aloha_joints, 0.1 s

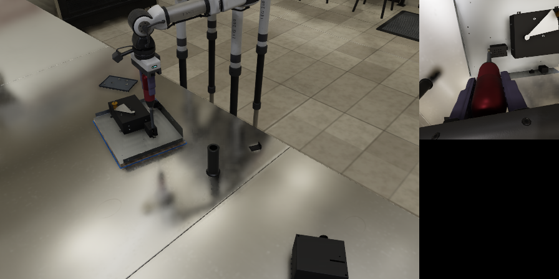R joints -73 105 93 106 75 83 -12, 697 161 229, 0 -2 -100, -33 -94 2, 35. Torso joints 673. Base. Camera 1422 892 856, -64 -43 -64, -56 83 0
[-1.282, 1.830, 1.616, 1.851, 1.312, 1.450, -0.210, 0.32, 0.673, 0.000, 0.000, 0.000]

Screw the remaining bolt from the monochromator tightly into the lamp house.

[-1.286, 1.833, 1.608, 1.854, 1.307, 1.457, -0.189, 0.23, 0.674, 0.000, 0.000, 0.000]
